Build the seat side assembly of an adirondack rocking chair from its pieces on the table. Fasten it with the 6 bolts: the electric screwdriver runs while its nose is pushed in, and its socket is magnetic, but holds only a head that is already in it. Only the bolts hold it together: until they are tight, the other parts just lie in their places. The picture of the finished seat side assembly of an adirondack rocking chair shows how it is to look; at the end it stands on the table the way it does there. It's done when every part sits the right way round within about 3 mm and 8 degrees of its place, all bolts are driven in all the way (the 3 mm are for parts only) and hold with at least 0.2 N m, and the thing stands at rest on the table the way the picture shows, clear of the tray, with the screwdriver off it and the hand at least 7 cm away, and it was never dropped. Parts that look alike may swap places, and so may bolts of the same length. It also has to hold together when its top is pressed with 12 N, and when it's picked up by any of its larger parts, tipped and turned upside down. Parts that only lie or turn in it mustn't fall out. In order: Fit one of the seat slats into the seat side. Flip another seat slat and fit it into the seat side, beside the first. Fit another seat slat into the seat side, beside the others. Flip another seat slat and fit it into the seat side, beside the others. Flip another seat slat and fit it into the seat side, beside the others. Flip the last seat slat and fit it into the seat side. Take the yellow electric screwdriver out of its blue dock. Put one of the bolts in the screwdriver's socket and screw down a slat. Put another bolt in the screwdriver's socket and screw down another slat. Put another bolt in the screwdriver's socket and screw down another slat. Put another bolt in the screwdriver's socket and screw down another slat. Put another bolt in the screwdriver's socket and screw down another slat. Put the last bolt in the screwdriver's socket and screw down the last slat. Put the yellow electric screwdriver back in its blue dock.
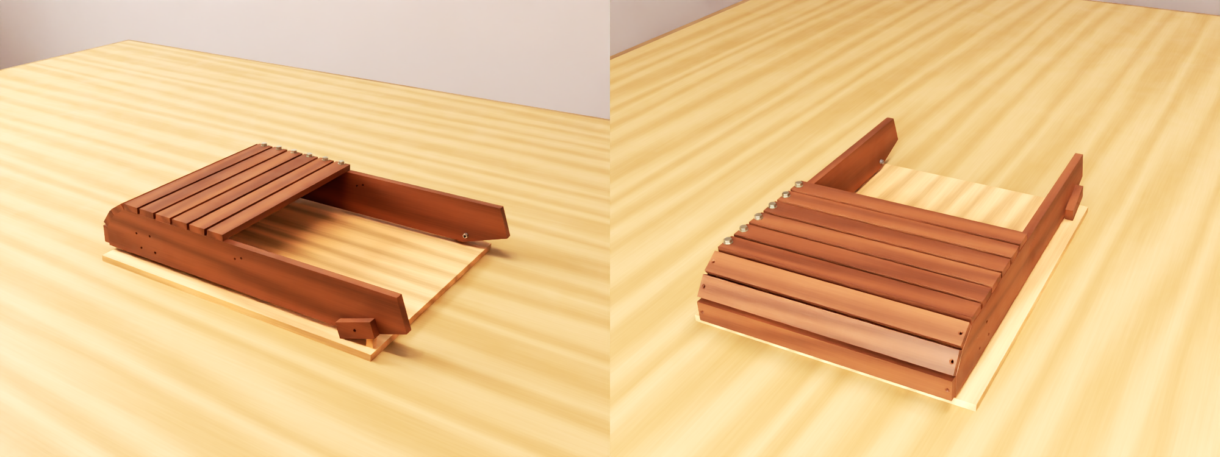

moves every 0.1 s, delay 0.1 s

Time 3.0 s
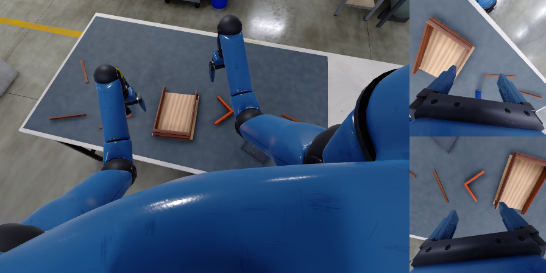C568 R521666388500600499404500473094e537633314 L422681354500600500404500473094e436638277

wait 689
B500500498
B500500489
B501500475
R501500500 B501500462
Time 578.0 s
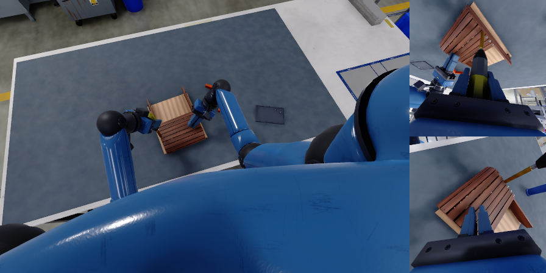C569 R483704342443574465418445518010e540647287 L450670332526584547412500548038e444652232

hold
hold
hold
L500503500
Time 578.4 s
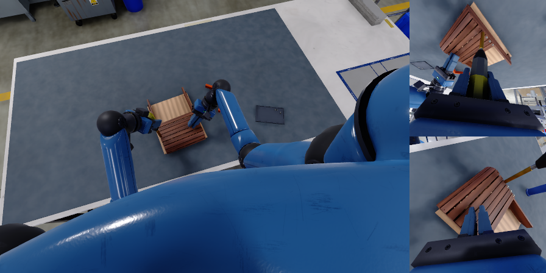C569 R483704342443574465418445518010e540647287 L450670332526584547412500548038e444652232

hold
L500503500
hold
L500503500
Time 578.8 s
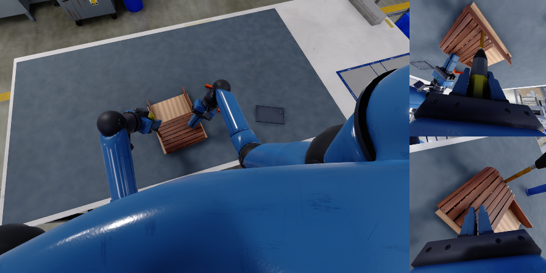C569 R483704342443574465418445518010e540647287 L450671332526584547412500548038e444652232

hold
L500503500
hold
L500503500
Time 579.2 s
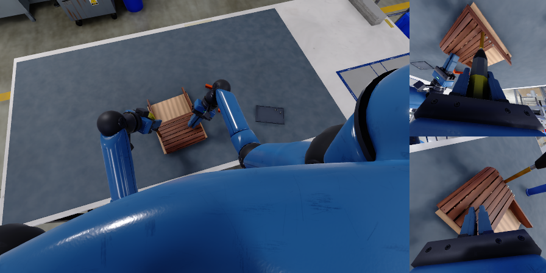C569 R483704342443574465418445518010e540647287 L450671332526584547412500548038e444652232

hold
L500503500
hold
L500503500
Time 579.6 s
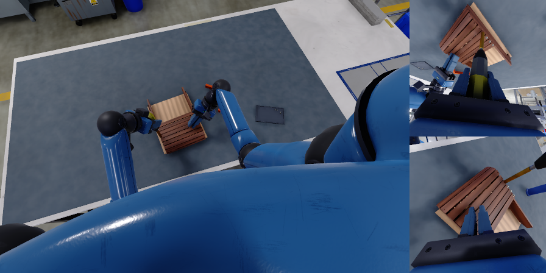C569 R483704342443574465418445518010e540647287 L450671332526584547412500548038e444652232

hold
L500503500
hold
L500503500
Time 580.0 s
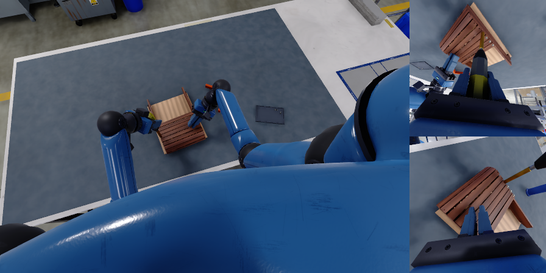C569 R483704342443574465418445518010e540647287 L450671332526584547412500548038e444652232

hold
L500503500
hold
hold
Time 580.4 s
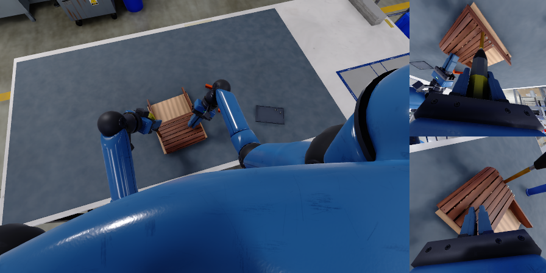C569 R483704342443574465418445518010e540647287 L450671332525584547412500547038e444652232

hold
hold
L500503500
hold
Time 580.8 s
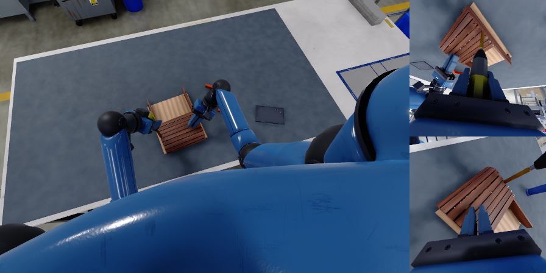C569 R483704342443574465418445518010e540647287 L450671332526584547412500548038e444652232

hold
hold
hold
hold
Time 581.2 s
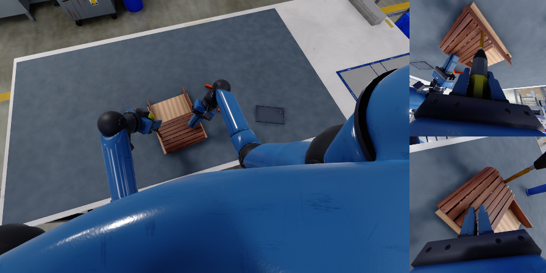C569 R483704342443574465418445518010e540647287 L450671332526584547412500548038e444652232

hold
hold
hold
hold
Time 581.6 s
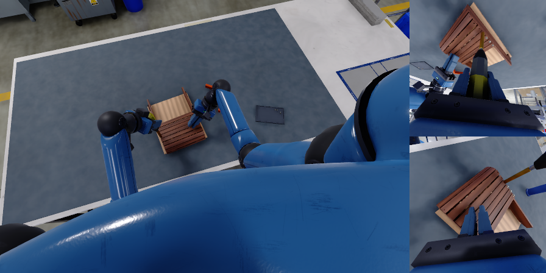C569 R483704342443574465418445518010e540647287 L450671332526584547412500548038e444652232

hold
hold
hold
hold
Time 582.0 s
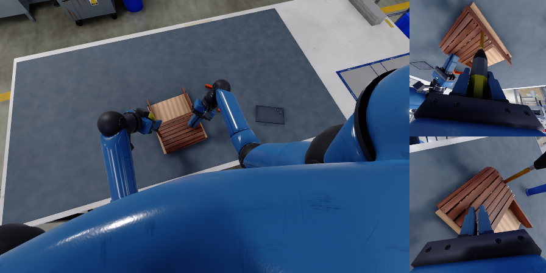C569 R483704342443574465418445518010e540647287 L450671332526584547412500548038e444652232

L500501500
L500499500
L500497500
L500494500
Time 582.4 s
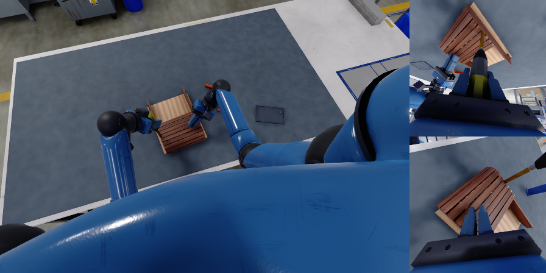C569 R483704342443574465418445518010e540648287 L450671332526585547412500548038e444652232

L500489500
L500485500
R499502499 L500486500
L500491500
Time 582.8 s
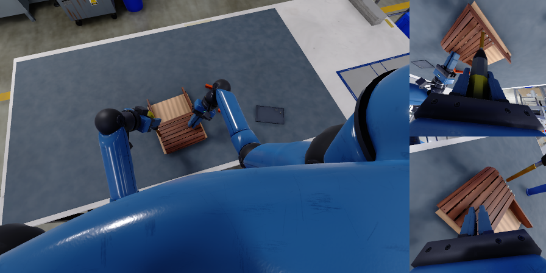C568 R484701346443574465418445518010e541645291 L451664336526585547412500548038e446649238

L500495500
hold
hold
hold
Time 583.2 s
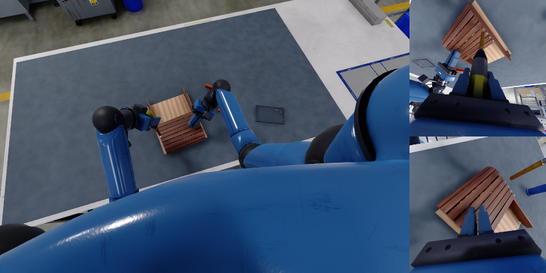C568 R484701346443574465418446517010e541645291 L451662336526585546412500548038e445649239

hold
hold
L499499500
hold
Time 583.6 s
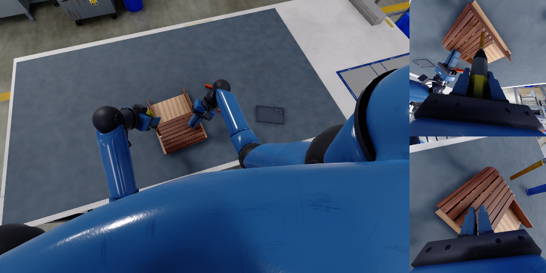C568 R484701346443574465418446517010e541645291 L451662336526585547412500548038e445649239

hold
hold
hold
hold
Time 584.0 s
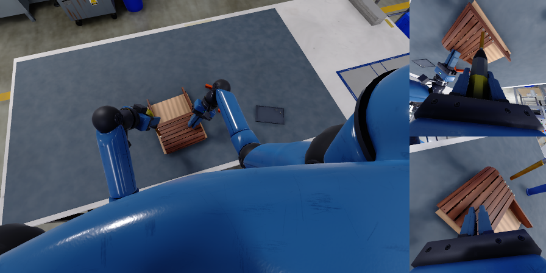C568 R484701346443574465418446517010e541645291 L451662336526585546412500548038e445649239

hold
hold
hold
hold
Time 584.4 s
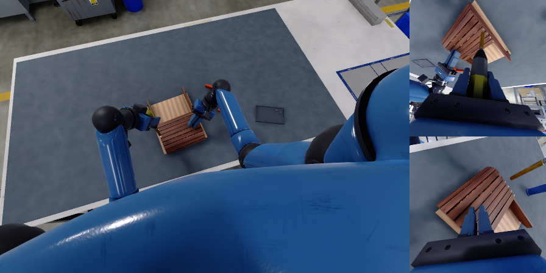C568 R484701346443574465418446517010e541645291 L451662336526585547412500548038e445649239

hold
hold
hold
hold
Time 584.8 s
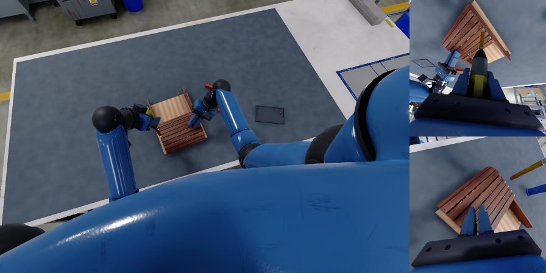C568 R484701346443574465418446517010e541645291 L451662336526585547412500548038e445649239

hold
hold
hold
hold
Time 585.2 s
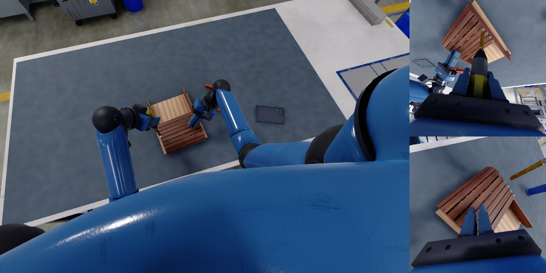C568 R484701346443574465418446517010e541645291 L451662336526585547412500548038e445649239

hold
hold
hold
hold
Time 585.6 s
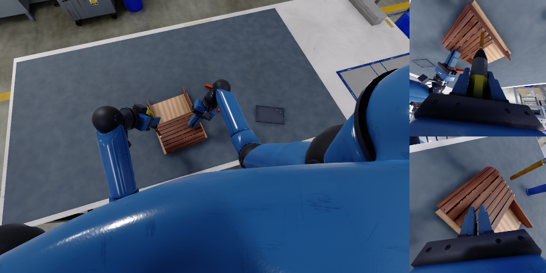C568 R484701346443574465418446517010e541645291 L451662336526585547412500548038e445649239

hold
hold
hold
hold
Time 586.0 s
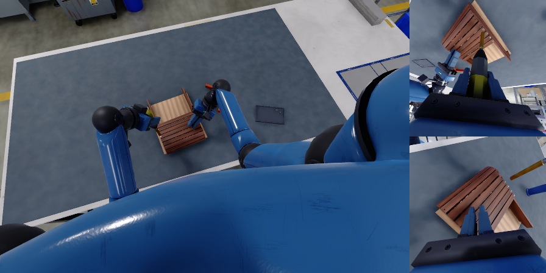C568 R484701346443574465418446517010e541645291 L451662336526585547412500548038e445649239

hold
hold
hold
hold
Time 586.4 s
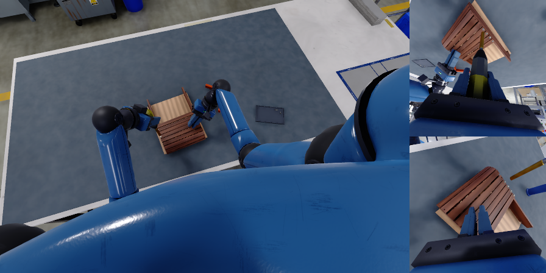C568 R484701346443574465418446517010e541645291 L451662336526585547412500548038e445649239

hold
hold
hold
hold
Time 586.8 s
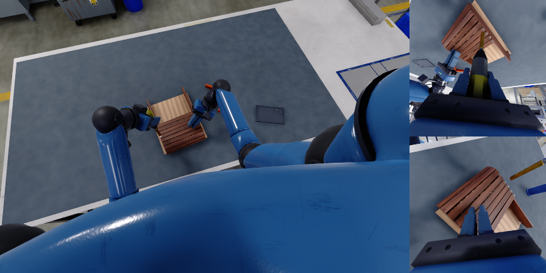C568 R484701346443574465418446517010e541645291 L451662336526585547412500548038e445649239

hold
hold
hold
hold
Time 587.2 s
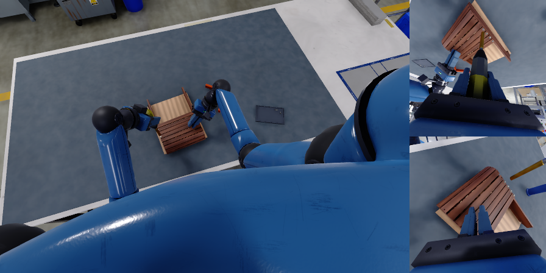C568 R484701346443574465418446517010e541645291 L451662336526585547412500548038e445649239

hold
hold
hold
hold
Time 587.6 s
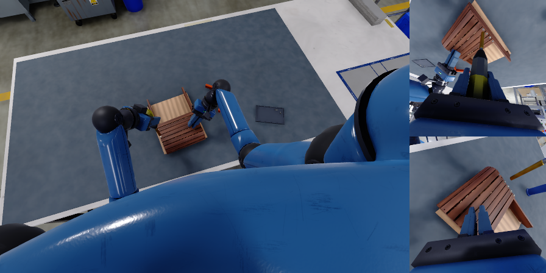C568 R484701346443574465418446517010e541645291 L451662336526585547412500548038e445649239

hold
hold
hold
hold
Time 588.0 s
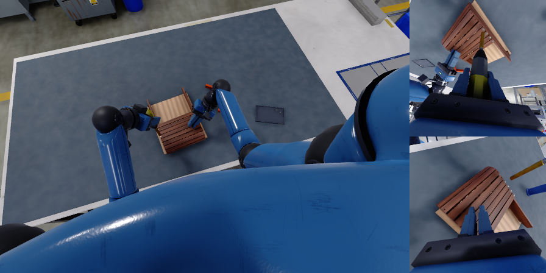C568 R484701346443574465418446517010e541645291 L451662336526585547412500548038e445649239

hold
hold
hold
hold
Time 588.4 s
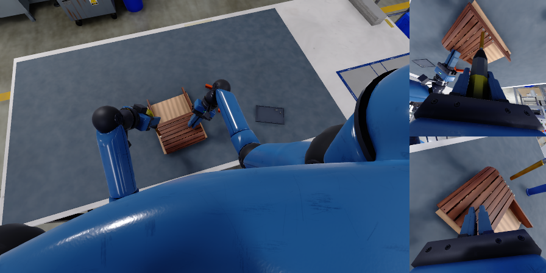C568 R484701346443574465418446517010e541645291 L451662336526585547412500548038e445649239

hold
hold
hold
hold
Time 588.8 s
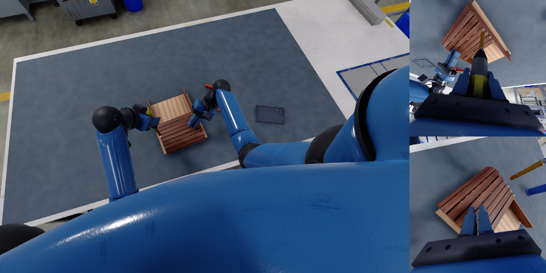C568 R484701346443574465418446517010e541645291 L451662336526585547412500548038e445649239

hold
hold
hold
hold
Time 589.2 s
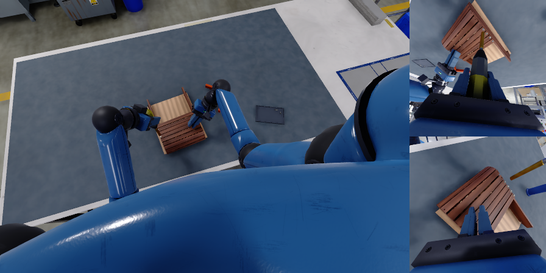C568 R484701346443574465418446517010e541645291 L451662336526585547412500548038e445649239

hold
hold
hold
hold
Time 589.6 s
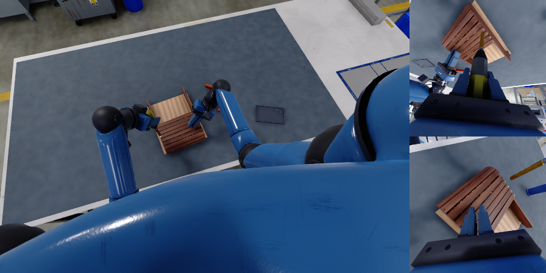C568 R484701346443574465418446517010e541645291 L451662336526585547412500548038e445649239

hold
hold
R499501499
R499499499 L500497500
